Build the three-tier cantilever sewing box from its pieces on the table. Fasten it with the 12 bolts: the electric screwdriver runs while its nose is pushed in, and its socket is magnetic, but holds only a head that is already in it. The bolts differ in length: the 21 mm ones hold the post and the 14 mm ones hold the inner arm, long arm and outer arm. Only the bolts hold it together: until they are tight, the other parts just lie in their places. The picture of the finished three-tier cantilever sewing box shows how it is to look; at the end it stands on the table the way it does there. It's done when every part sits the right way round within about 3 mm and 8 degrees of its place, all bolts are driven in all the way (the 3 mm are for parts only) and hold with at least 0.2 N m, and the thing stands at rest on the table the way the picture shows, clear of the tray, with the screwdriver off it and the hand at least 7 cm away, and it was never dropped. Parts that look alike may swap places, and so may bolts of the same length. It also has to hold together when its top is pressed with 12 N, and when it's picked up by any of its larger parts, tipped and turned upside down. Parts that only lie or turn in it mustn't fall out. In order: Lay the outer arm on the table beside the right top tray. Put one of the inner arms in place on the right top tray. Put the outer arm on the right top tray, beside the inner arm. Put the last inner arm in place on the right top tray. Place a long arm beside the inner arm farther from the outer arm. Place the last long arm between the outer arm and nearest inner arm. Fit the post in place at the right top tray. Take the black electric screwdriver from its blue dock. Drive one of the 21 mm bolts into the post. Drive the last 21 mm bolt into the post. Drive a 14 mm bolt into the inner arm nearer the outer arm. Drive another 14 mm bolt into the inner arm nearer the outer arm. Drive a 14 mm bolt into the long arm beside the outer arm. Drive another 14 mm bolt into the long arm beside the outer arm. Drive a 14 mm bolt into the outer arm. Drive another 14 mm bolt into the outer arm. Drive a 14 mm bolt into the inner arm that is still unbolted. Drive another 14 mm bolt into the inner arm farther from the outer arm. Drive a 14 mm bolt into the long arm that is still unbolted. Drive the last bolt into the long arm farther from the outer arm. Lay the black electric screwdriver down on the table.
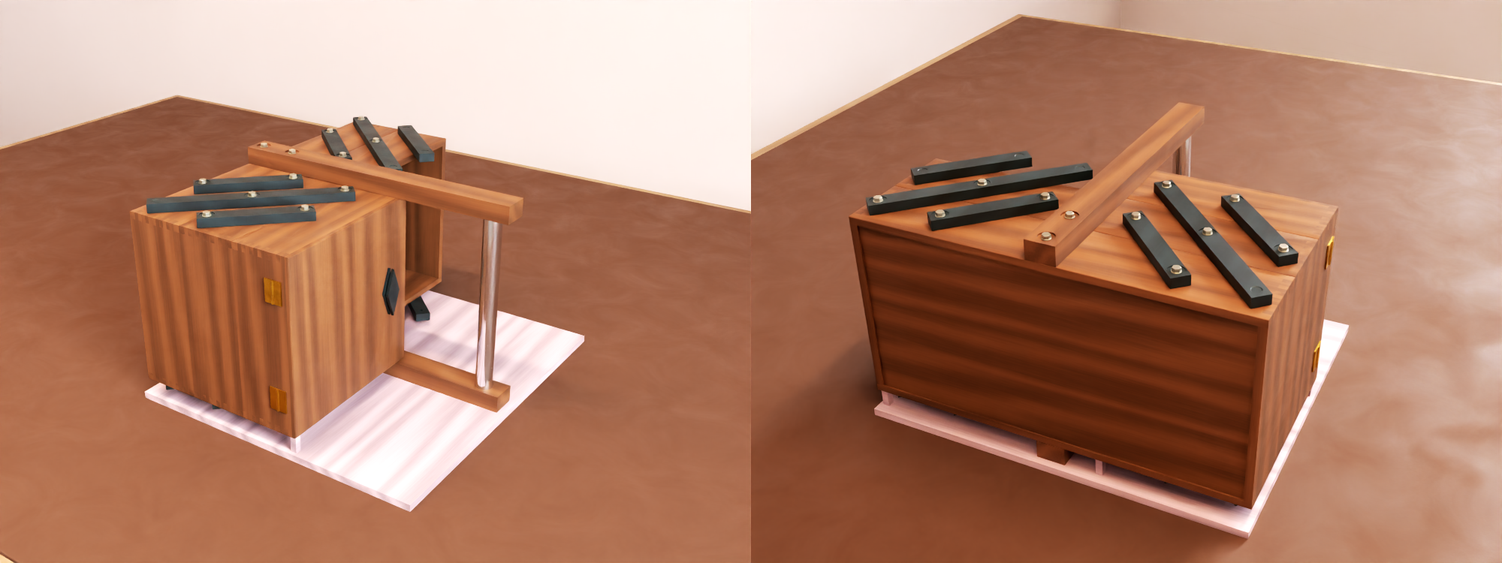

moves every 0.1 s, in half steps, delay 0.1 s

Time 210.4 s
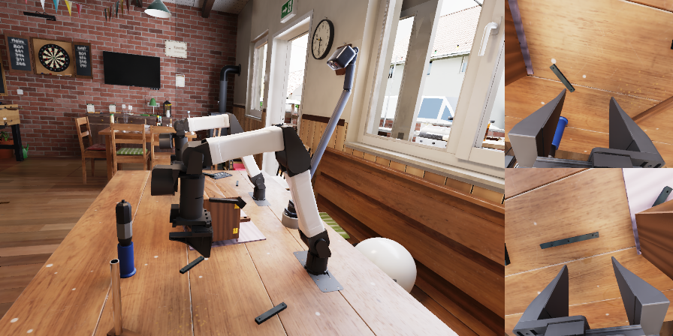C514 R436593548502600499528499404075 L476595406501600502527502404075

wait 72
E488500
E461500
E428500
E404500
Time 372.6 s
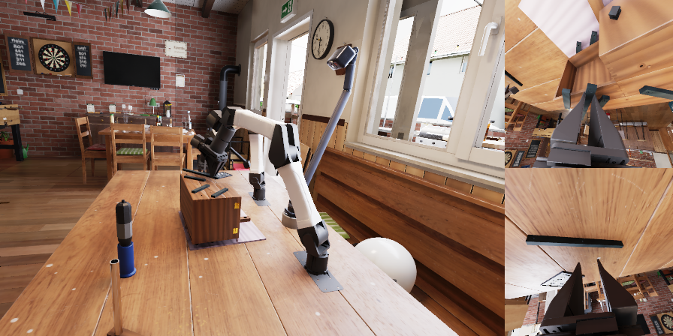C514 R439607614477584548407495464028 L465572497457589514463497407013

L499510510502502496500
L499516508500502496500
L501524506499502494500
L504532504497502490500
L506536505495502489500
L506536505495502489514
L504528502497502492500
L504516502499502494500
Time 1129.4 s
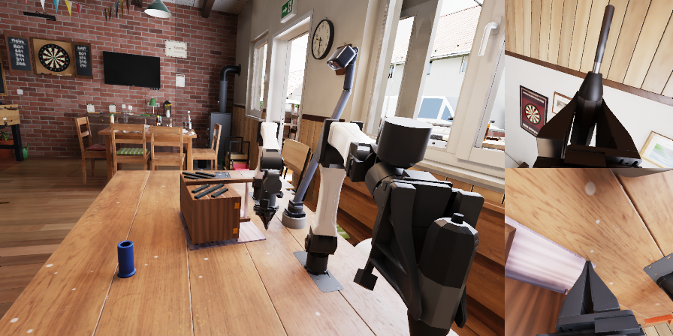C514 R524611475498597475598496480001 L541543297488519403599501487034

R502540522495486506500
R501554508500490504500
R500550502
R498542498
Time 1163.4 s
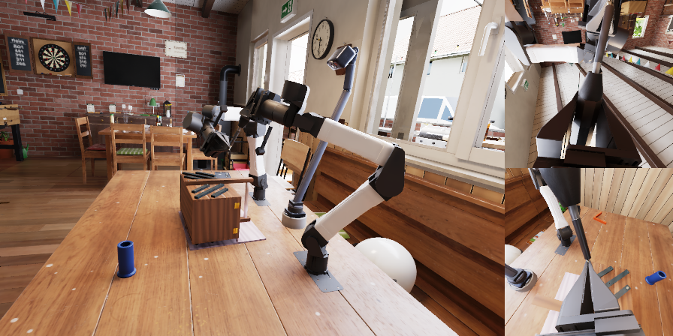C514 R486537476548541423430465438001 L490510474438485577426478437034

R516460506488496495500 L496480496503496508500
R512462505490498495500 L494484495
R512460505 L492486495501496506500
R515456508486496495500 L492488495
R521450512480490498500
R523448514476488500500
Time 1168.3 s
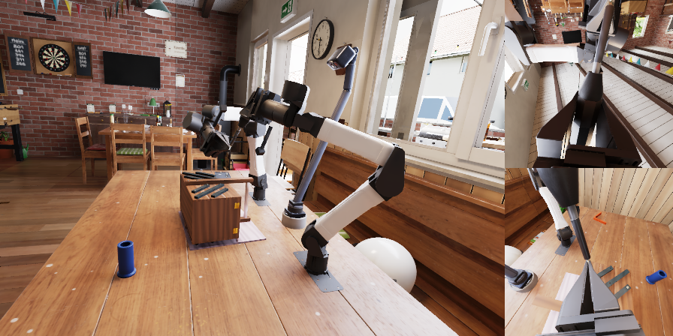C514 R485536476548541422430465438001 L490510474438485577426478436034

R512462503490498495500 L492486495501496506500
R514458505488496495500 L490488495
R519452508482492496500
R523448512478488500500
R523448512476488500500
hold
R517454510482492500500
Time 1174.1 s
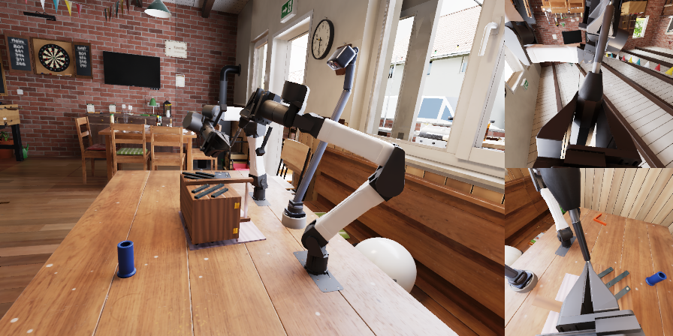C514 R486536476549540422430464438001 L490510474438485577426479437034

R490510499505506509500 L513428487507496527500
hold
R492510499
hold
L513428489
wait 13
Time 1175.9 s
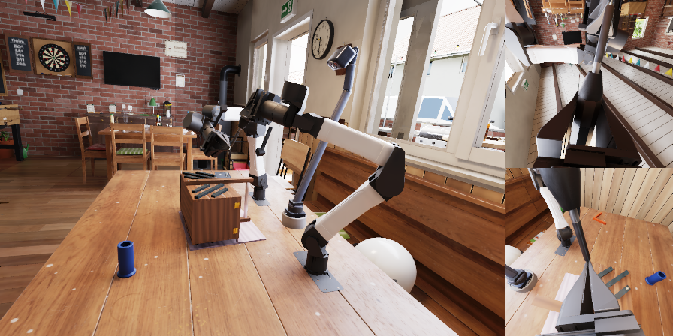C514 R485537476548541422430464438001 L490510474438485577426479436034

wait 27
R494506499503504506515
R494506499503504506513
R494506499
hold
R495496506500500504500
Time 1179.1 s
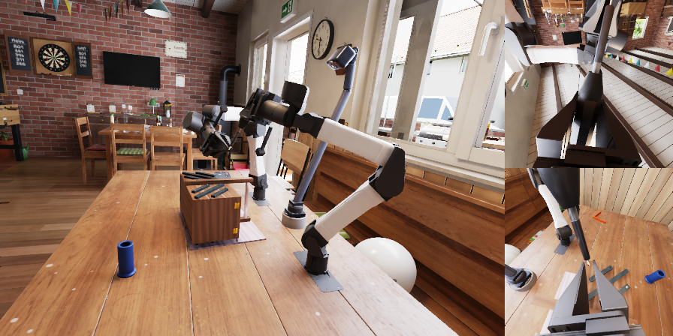C514 R485537476547542422430464438014 L490510474438485577426479436034

R494482518494496499500
R485474525488492503500
R467474527481490510500
R443490510473490525500
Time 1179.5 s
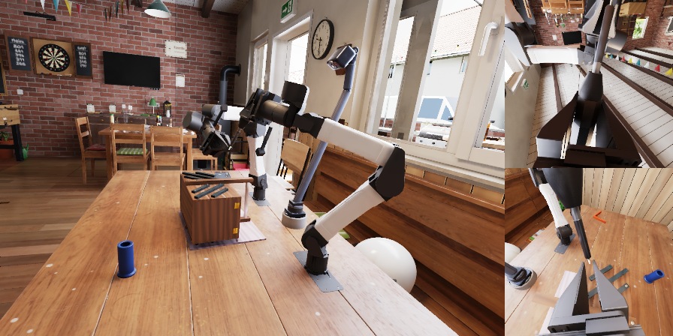C514 R483535478546541422431461439014 L490510474438485577426479436034

R420522480467490547500
R404548452461490564500 L505432486510492523500
R396552433454488578500 L488442483513482511500
R395554423447488585500 L466456475516472500500
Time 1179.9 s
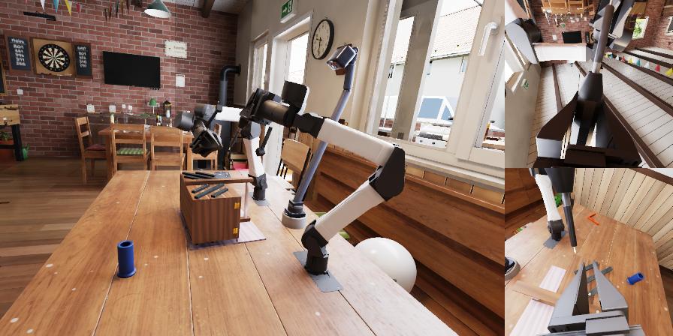C514 R473539475543539419442443442014 L489510474438486577426479436034

R398558419447490587500 L439474464520458486500
R403562420447490585500 L420492456520448476500
R407560420447492585500 L409504449521442472500
R413556423450494581500 L409508445519438474500
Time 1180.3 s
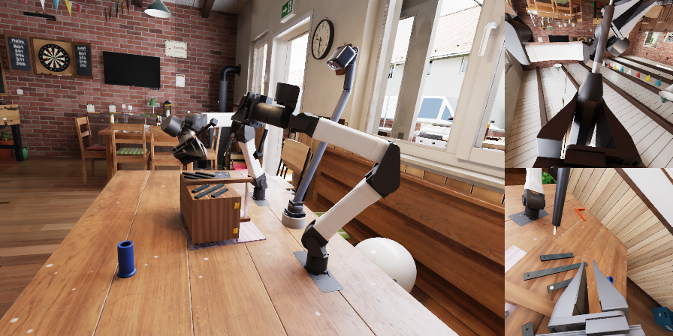C514 R462547466535534413468417455014 L480517471424496565436492424034

R418552432454496574500 L411510445516440480500
R431544443461498564500 L421508450513444487500
R444540452469500551500 L430508461513454495500
R458536462478500540500 L446496473513466507500
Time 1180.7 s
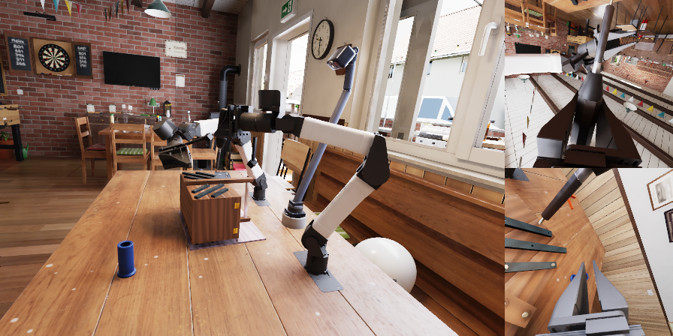C514 R453551458528526408494404471014 L468530465411512544455502410034

R469536471483500528500 L472478481514478518500
R476534478490500519500 L489466489514488523500
R484534482 L494456495
L498440498
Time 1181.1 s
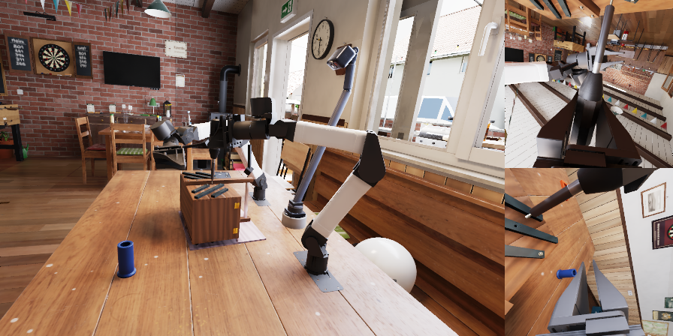C514 R450552456525522406504402479014 L465539463409518537463503407034

hold
hold
hold
hold
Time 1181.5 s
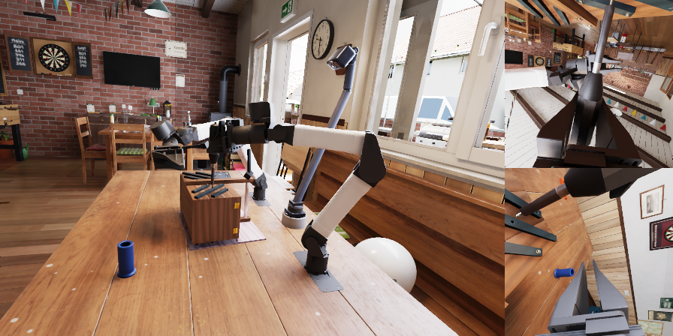C514 R449552455525521406506402480014 L465540462409518537463503407034

hold
hold
hold
hold
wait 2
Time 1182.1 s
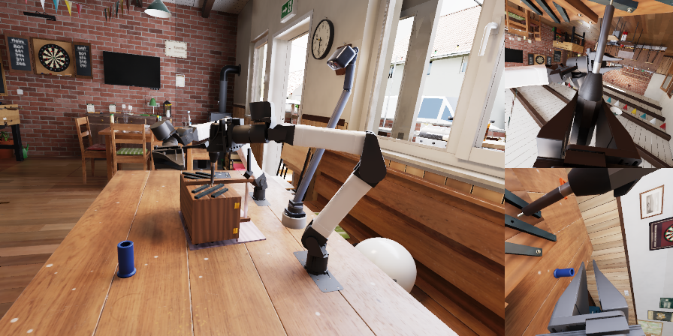C514 R449552455525521406506402480014 L465540463409517537463503407034

hold
hold
hold
hold
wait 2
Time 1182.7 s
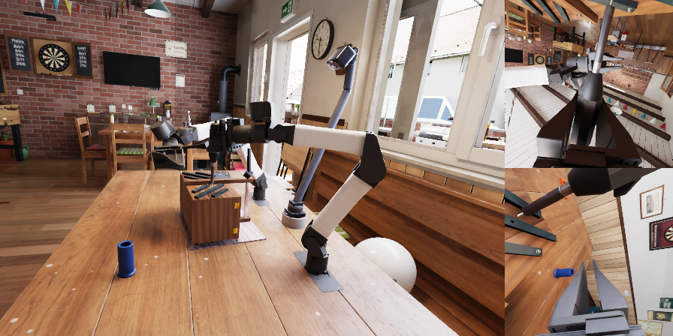C514 R449552455525521406506402480014 L465540463409517537463503407034

hold
hold
hold
hold
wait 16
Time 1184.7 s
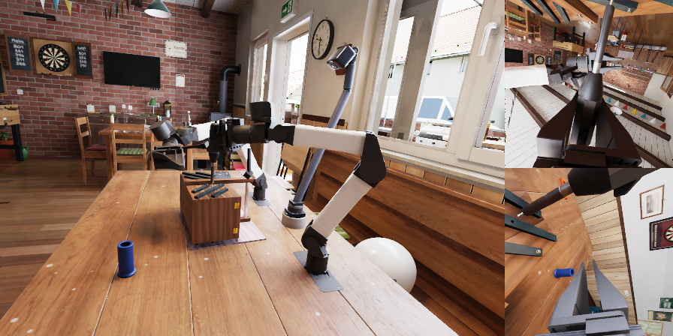C514 R449552455525521406506402480014 L465540463409517537463503407034

hold
hold
hold
hold
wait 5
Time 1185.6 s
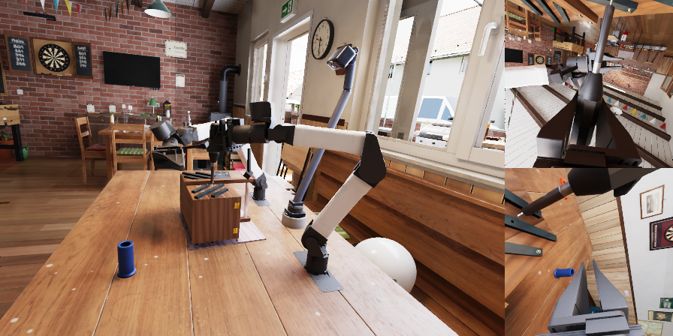C514 R449552455525521406506402479014 L465540463409517537463503407034

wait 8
L498416500
L490418503515500530500
L483422504515500528500
L483424506516500526500
L483428508
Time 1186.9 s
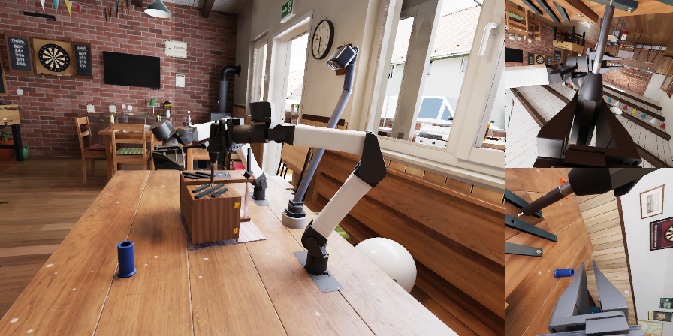C514 R450552455525521406506402479014 L465540462408517537463504407034

L481430508
L481430508514500525500
L481430508512500525500
L481428508
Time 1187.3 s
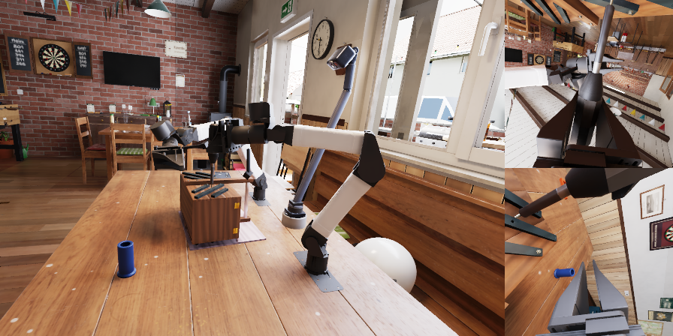C514 R450552455525521406506402479014 L464541463409518537464505407034

L481428508
L483430508512500525500
L483438506510500523500
L483446506508500521500
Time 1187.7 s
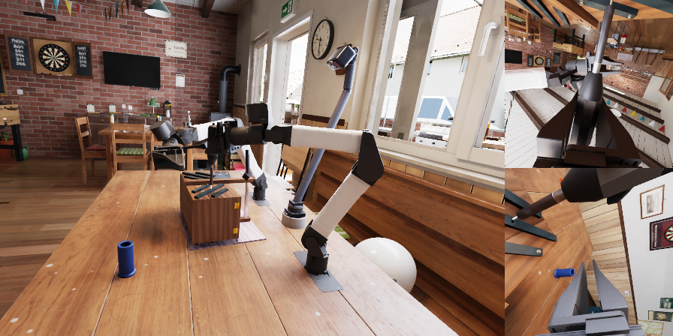C514 R450552455525521406506402479014 L464542463409519537464504407034

L483452504506500519500
L483454504504502519500
L485452505508500519500
L485452507510500517500
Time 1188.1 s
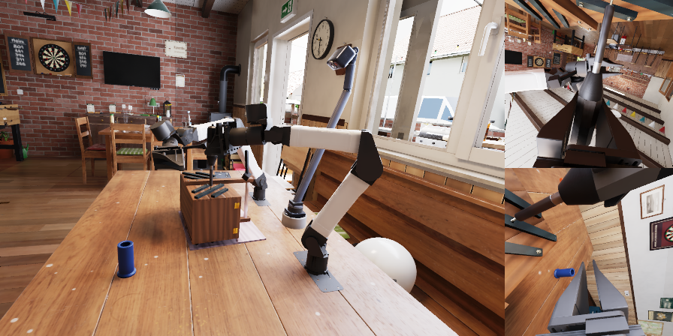C514 R450552455525521406506402479014 L463543463409520537463504407034

hold
hold
L485450507506500519500
L483450504504502520500
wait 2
L485450507508500519500
L487446507510500519500
L489442507512500519500
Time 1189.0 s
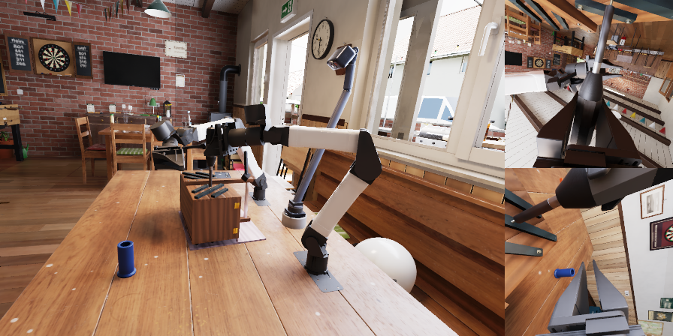C514 R450552455525521406506402479014 L463544463409521537463504407034

hold
L487442505508500521500
L487442505506500523500
hold
L485442505
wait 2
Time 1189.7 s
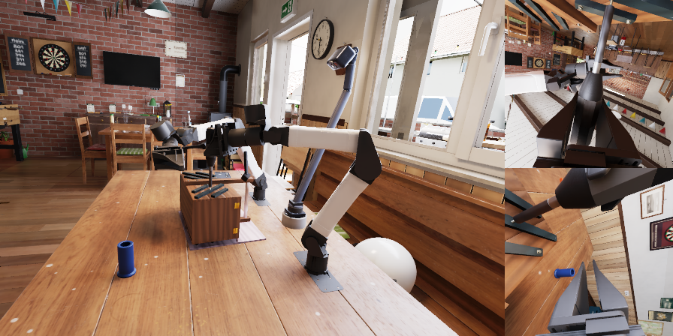C514 R450552455525521406506402479014 L463544464409521537463504407034

L485442505
L485442505
hold
hold
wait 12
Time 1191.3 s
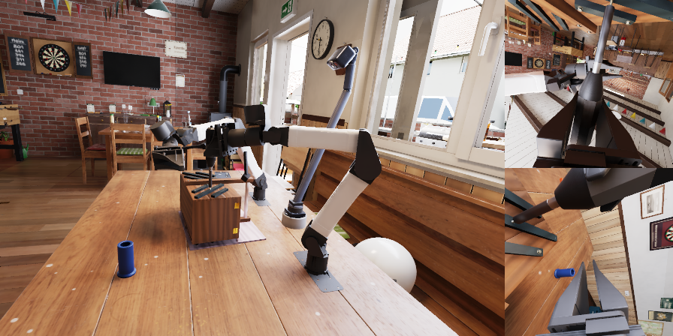C514 R450552455525521406506402479014 L463544464409521537463504407034

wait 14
L490442503506500521500
L492444503
L492452501504500517500
L494460501503500514500
L494470501501500510500
L494472501
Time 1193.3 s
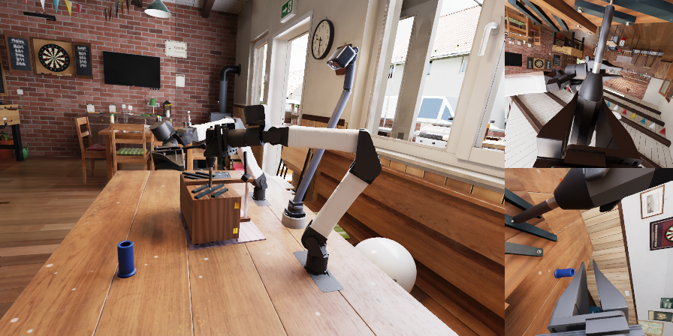C514 R450552455525521406506402479014 L463545464410522537463504407034

L490466503503500514500
L487462505504500517500
L487460507507500515500
L487460507509500515500
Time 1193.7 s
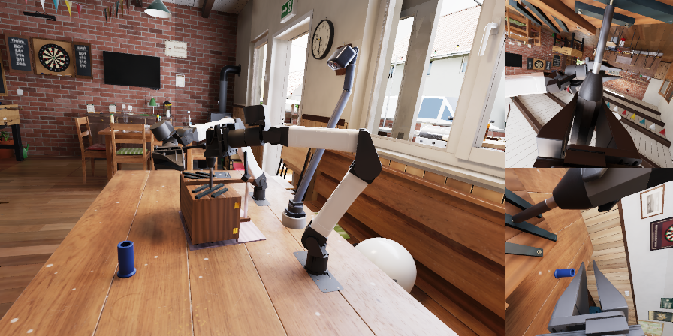C514 R450552455525521406506402479014 L463545464410522537463504407034

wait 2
L485460505506500517500
L485460505504500517500
L485460505502500516500
L485460507504500517500
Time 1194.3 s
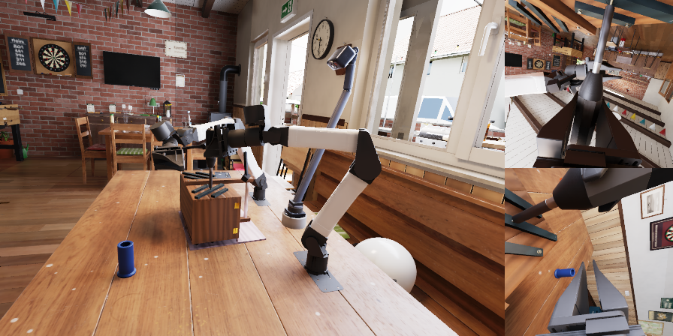C514 R450553455525521406506402479014 L463545464410522537463504407034

L485460507507500515500
L487470505507500511500
L494494501504500502500
L500520500499500492500
L504548498496500481500
L510576497491500473500
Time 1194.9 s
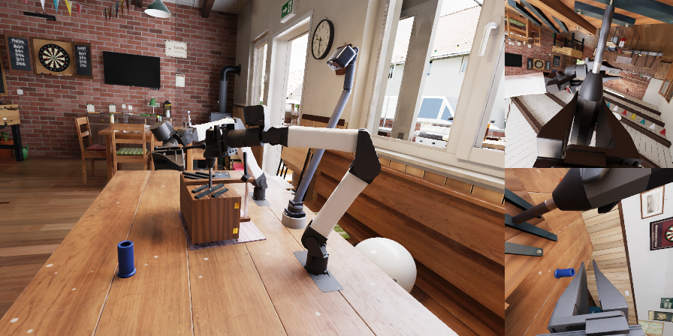C514 R450553455525521406506402479014 L462545464410523537463503407034

L517604492488500463500
L523622490484500456500
L525626488484498454500
L525626488
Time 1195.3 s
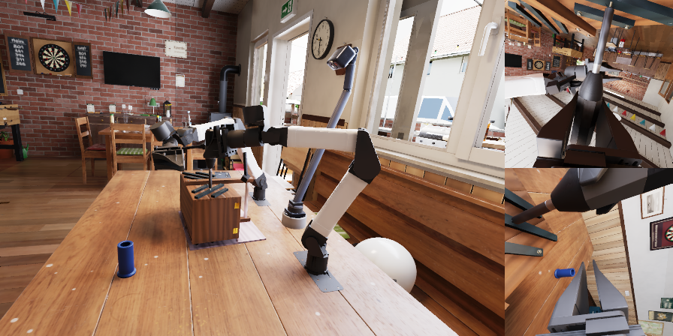C514 R450553455525522406506402479014 L462546464410524536463503407034

hold
hold
hold
L525622490
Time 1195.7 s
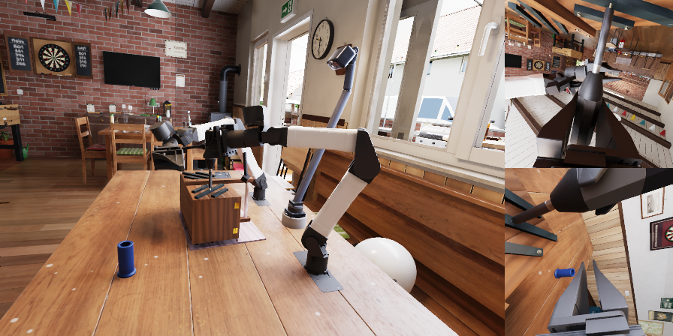C514 R450553455525522406506402479014 L462547464410524536463503407034

hold
L525624490
hold
hold
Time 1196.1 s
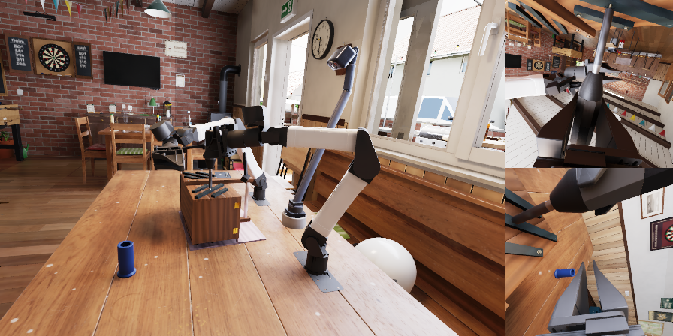C514 R450553455525522406506402479014 L462547464410525536463503407034

hold
hold
hold
L527622491
